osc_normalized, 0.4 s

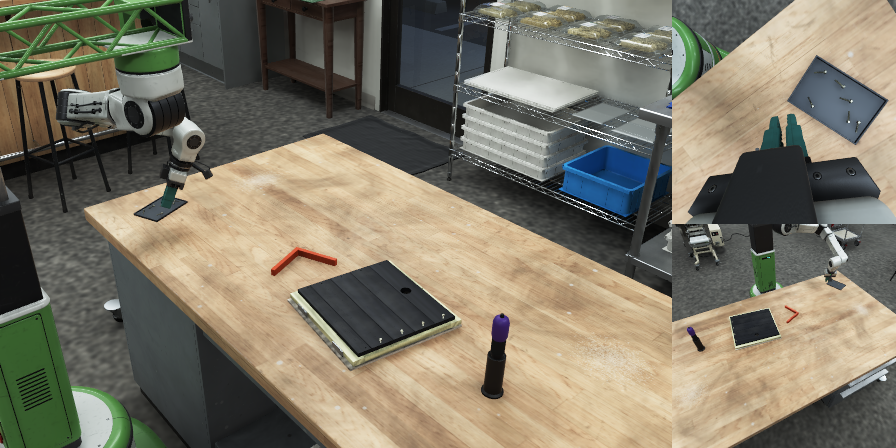R 487 351 69, -37 17 -91, 43 90 -1, 11. Base. Camera -331 -1471 1077, 55 68 -49, 77 -63 -1

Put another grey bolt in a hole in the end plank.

[-0.132, 0.281, -0.036, 0.005, 0.008, 0.348, 0.77, 0.000, 0.000, 0.000]
